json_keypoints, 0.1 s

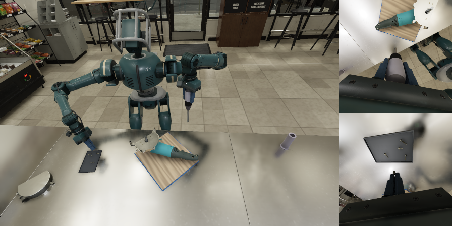R 484 -282 848, 28 36 -89, -95 -3 -31, 2. L 400 291 1106, 0 0 -100, -76 -66 0, 38. Base. Camera 1075 204 1618, -75 -2 -67, 2 100 -6
{"right": {"points": [450.5, -325.3, 954.6, 494.8, -281.5, 851.4, 473.8, -282.1, 844.5]}, "left": {"points": [399.8, 291.2, 1225.9, 378.2, 271.9, 1106.0, 421.8, 309.7, 1105.9]}, "base": [0.0, 0.0, 0.000]}

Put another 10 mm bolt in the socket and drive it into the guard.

{"right": {"points": [442.9, -311.6, 963.1, 493.0, -261.0, 865.9, 473.7, -267.6, 855.3]}, "left": {"points": [399.8, 291.1, 1227.1, 392.4, 284.2, 1107.1, 407.5, 297.3, 1107.1]}, "base": [0.0, 0.2, 0.000]}
